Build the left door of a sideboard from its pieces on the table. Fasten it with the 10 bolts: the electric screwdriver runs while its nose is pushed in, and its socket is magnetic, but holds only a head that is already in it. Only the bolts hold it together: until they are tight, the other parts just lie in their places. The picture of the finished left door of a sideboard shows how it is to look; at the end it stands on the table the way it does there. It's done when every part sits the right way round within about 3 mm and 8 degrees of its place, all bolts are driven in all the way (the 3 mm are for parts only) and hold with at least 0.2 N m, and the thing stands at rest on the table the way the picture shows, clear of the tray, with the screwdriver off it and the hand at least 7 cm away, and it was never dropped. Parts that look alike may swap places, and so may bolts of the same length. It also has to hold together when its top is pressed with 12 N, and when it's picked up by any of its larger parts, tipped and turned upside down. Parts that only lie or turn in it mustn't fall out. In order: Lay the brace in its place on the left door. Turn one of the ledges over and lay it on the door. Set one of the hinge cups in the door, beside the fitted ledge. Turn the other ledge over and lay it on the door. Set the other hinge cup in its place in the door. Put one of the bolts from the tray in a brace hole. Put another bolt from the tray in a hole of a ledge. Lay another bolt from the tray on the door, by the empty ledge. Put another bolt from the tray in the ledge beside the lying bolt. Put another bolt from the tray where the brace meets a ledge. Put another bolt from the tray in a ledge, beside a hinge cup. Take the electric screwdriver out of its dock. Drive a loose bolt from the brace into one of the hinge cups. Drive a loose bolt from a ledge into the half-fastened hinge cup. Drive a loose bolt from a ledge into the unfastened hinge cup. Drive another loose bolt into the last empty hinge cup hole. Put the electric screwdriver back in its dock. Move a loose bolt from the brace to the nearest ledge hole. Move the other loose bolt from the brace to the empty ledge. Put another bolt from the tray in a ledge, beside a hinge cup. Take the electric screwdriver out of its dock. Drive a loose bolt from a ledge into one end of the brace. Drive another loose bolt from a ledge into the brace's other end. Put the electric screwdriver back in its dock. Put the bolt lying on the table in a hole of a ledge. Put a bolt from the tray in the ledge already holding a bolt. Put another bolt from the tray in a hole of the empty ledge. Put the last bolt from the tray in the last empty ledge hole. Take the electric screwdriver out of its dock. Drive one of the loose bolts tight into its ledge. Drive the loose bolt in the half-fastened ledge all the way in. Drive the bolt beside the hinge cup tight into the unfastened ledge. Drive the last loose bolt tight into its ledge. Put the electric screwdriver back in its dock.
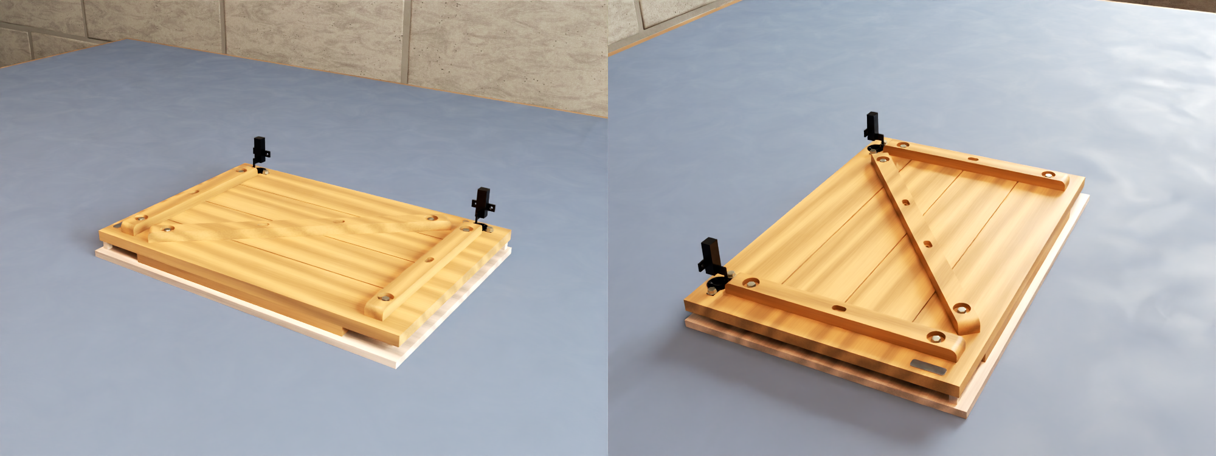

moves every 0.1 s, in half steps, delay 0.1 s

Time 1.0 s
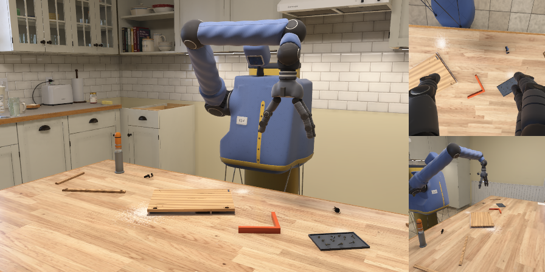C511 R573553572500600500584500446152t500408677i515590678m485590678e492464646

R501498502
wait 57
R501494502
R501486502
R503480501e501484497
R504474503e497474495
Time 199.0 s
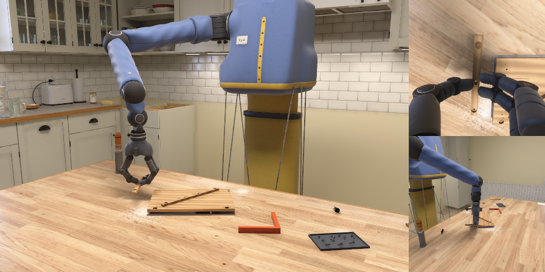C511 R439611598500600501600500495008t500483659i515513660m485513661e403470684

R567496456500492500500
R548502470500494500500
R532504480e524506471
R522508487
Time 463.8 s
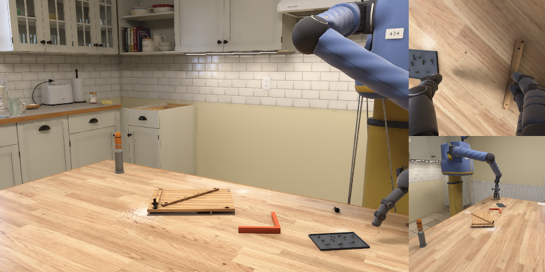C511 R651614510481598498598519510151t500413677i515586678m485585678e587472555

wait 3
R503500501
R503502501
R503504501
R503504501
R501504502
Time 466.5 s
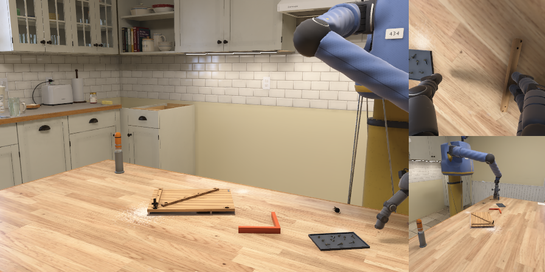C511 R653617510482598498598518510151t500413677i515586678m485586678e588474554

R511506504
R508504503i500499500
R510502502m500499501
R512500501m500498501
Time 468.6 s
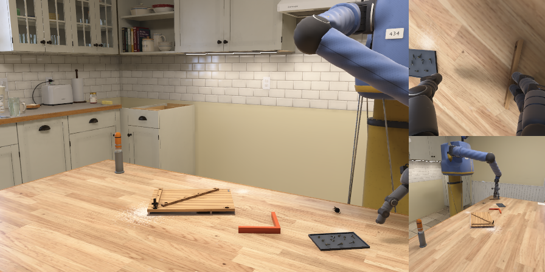C511 R653613510481598498598519510150t500413677i515586678m485585678e588472554

hold
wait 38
R498500501
R496502500
hold
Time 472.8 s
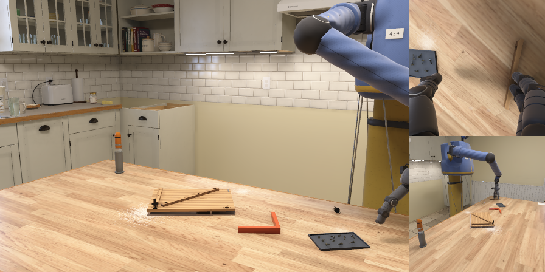C511 R653613510481598498598519510150t500413677i515586678m485585678e588472554

hold
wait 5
R503500501
R504502500
R504504500
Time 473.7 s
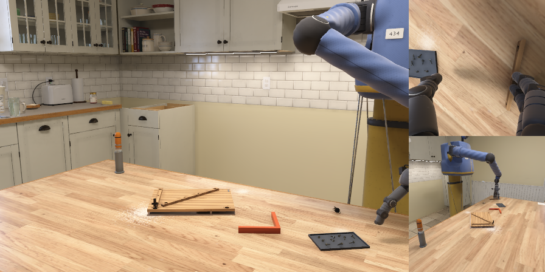C511 R652613510481598498598519510150t500413677i515586678m485585678e588472554

R503504501
R503504501
R503504501
R503496501
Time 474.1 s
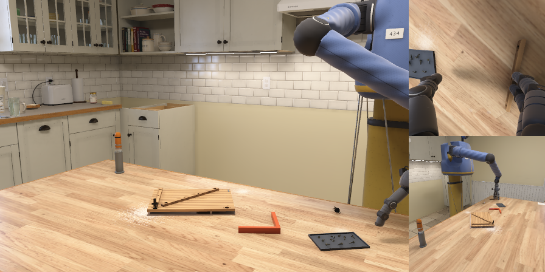C511 R653615510481598498598519510151t500413677i515586678m485585678e588473554

hold
hold
hold
hold
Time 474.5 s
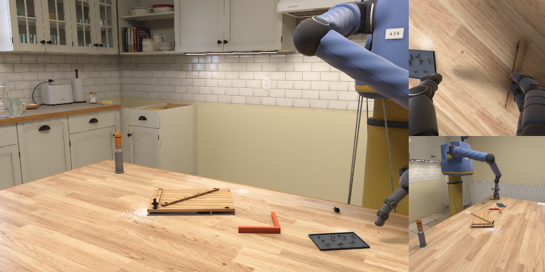C511 R653614510481598498598519510150t500413677i515586678m485585678e588473554

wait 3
Rm500501500
R504502500
R509504500
R513504503
R515504504
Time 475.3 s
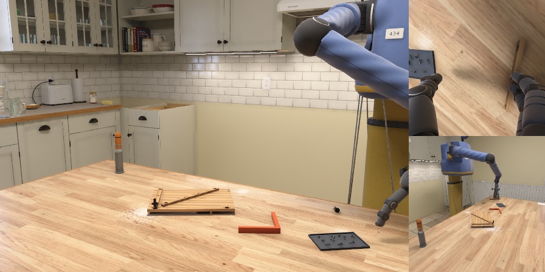C511 R653615510481598498598519510150t500413677i515585678m485585678e588474554

R517506503
R517506503
R515506504m500499500
R513504505i500499501
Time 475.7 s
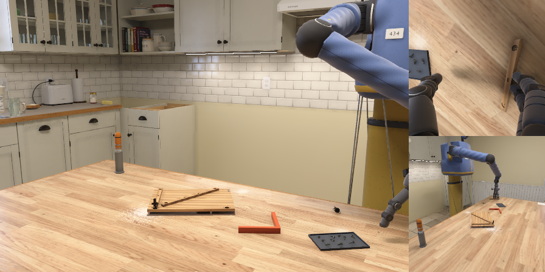C511 R657615510482598498598518510152t500413677i515586677m485587678e590475553

R508502503m500498500
hold
hold
Ri500498501
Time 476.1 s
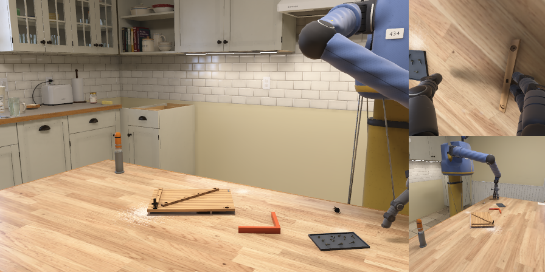C511 R658616511481598498598519510151t500413677i515587678m485586678e592476553

hold
R504498500
hold
R503490501i500499500
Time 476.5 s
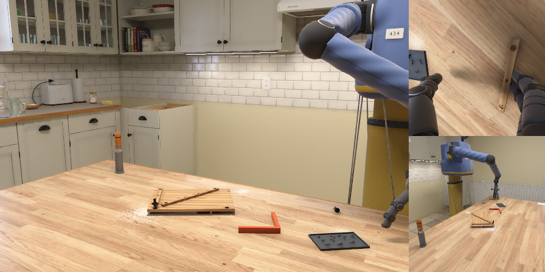C511 R658616511481598498598519510151t500413677i515586678m485586678e592476552

R500478500
R493478499i500500499
R482486500
R483492502
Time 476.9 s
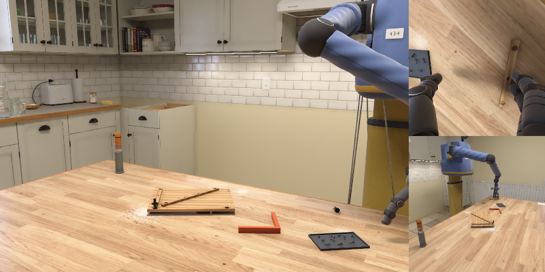C511 R658613511481598498598519510150t500413677i515585678m485585678e591474553

Ri500501500
R500498500
hold
hold
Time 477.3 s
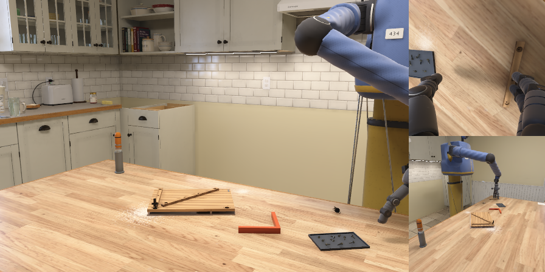C511 R655613511481598498598519510150t500413677i515586678m485585678e589473554

hold
R503498501
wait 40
R503490501
R503480501
R503476501
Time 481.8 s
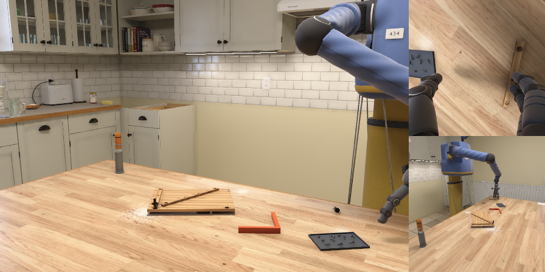C511 R655612510481598498598519510150t500413677i515586678m485585678e589473554

R503476501
R503484501
R503492501
hold
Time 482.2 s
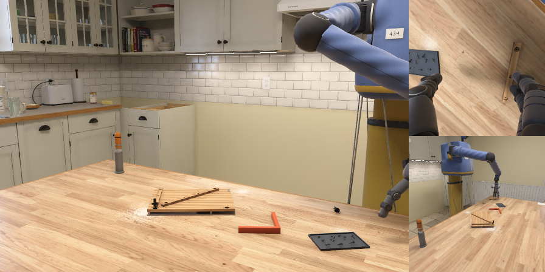C511 R655608511481598498598519510150t500413677i515586678m485585678e588470554

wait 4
Rm500500501
Rt500499499i500501500m500502500
Rt500497499i500503500m500503500
Rt500496500i500504500m500504500
Rt500496500i500503500
hold
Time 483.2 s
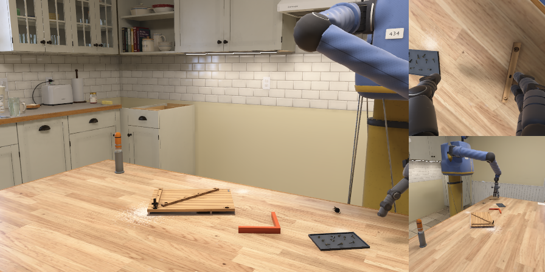C511 R655608511481598498598519510152t500409676i515590678m485590678e588470554

hold
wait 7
R503490501t500509500i500491500m500491500
R502476499t500513500i500487500m500488500e498482496
R512474501501500497500t500512500i500488500m500489500
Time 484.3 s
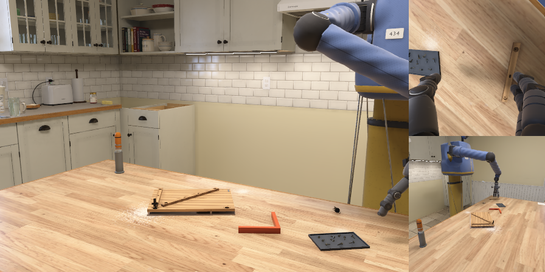C511 R655607511481598498598519510152t500410677i515588678m485588678e588470554

R530488503502500495500t500509500i500489500m500489500
R546508504503500487500t500507500i500488500m500489500
R562528507503502483500t500506500i500488500m500489500
R562532507502502481500t500506500i500489500m500489500
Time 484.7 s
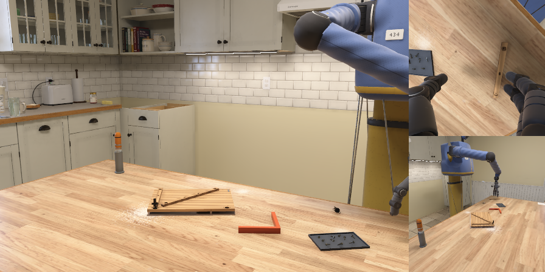C511 R662606511488599499599512510122t500425677i515569678m485570678e588469553

R554526505502502481500t500507500i500488500m500489500
R539520507502502486500t500507500i500488500m500489500
R532516506t500508500i500488500m500489500
R522516505498500496500t500509500i500488498m500489500
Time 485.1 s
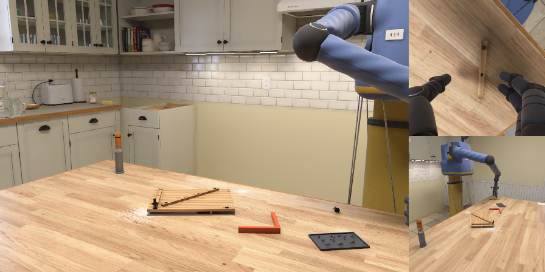C511 R673612513499600501600501509100t500433677i515555678m485557678e588478555

R512518501t500509500i500488493m500488496e505512502
R505516502t500509499i500488487m500488491
R503506501500500500500t500509500i500488485m500488485
Rt500509499i500489489m500488486
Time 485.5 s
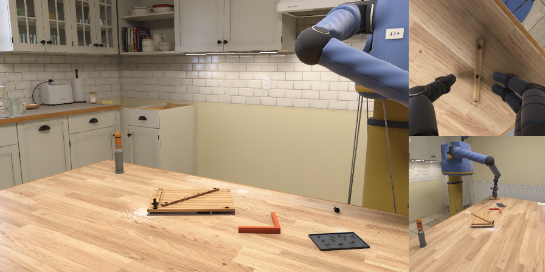C511 R675616513500600500600500509073t500444677i515539668m485541672e590480555

Rt500512492i500489494m500489490
Rt500512488i500491498m500490496
Rt500512484
Rt500511489m500495500
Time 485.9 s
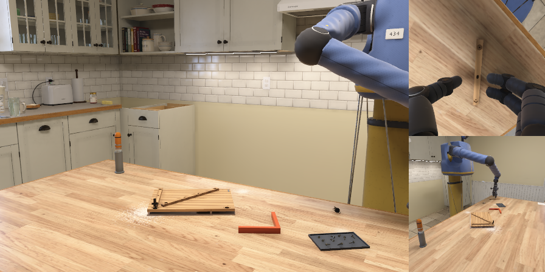C511 R675616513500600500600500509048t500458670i515528660m485529660e590481555

Rt500509494
Rt500507498
Rt500506500
Rt500496502i500499500m500499500
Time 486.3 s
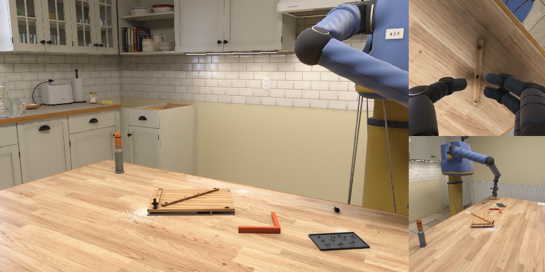C511 R675616513500600500600500509033t500470659i515525660m485525660e590481555

Rt500503500i500499500m500499500
Ri500500501m500501500
Ri500501500m500501500
hold
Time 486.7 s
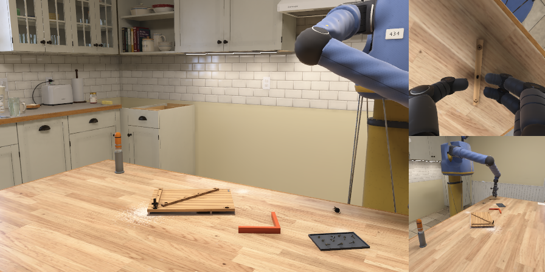C511 R675616513500600500600500509029t500473659i515524660m485524660e590481555

hold
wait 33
R503508501
R505522497
R505528497
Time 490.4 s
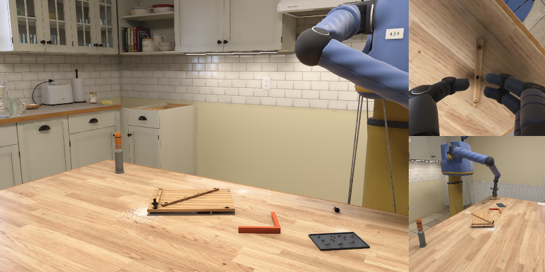C511 R675616513500600500600500509028t500474659i515525660m485525660e590481555

R504528500
R503524501
R503520501
R503514501
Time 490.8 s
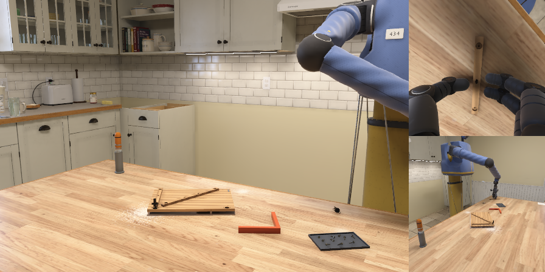C511 R676624513500600501600500509028t500474659i515525660m485525660e592486556

hold
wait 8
Rt500501500i500498500m500498500
Rt500504500i500495500m500495500
Rm500495500
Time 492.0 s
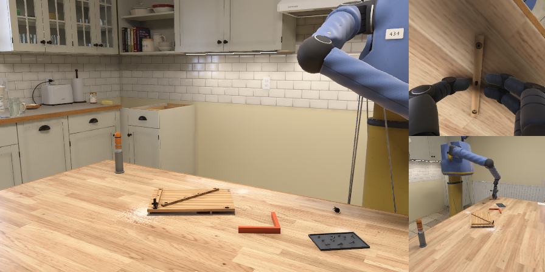C511 R676625513500600500600500509028t500474659i515525660m485525660e592487556

Rt500504500i500495500m500495500
Rt500503500i500495500m500495500
Rt500503500i500495500m500495500
Rt500503500i500495500m500495500
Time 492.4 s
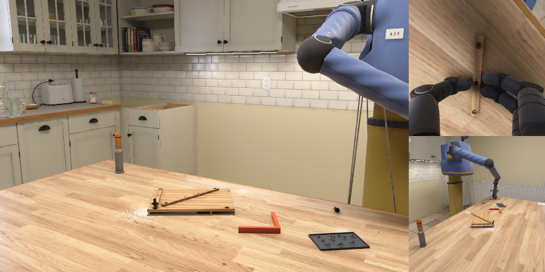C511 R676625513500600500600500509018t500479659i515519660m485519660e592487556

Rt500504500i500495500m500495500
Rt500504500i500495500m500495500
Rt500504500i500495500m500495500
Rt500500499i500500499m500499499
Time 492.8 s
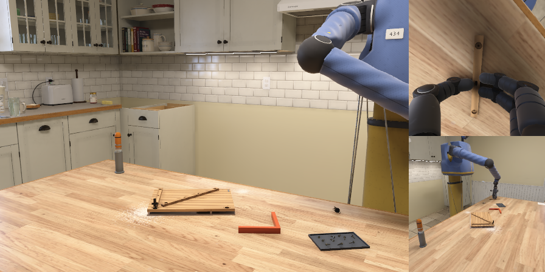C511 R676625513500600500600500509008t500482659i515513660m485513660e592487556

Rt500502497i500498498m500498498
Rt500504497i500497498m500497498
Rm500497498
Rt500505498
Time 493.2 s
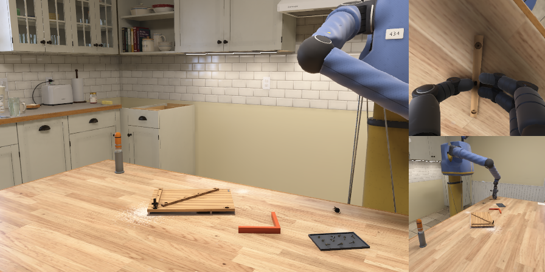C511 R676625513500600500600500509008t500482659i515513660m485513660e592487556

Rm500496498
Ri500496498
hold
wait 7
R503490501
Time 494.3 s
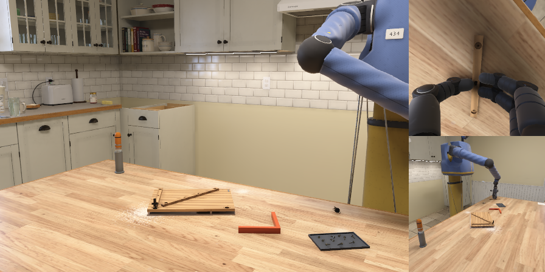C511 R676625513500600500600500509008t500482659i515513660m485513660e592487556

R502474499
R495464503
R481464512e475472508
R461472521
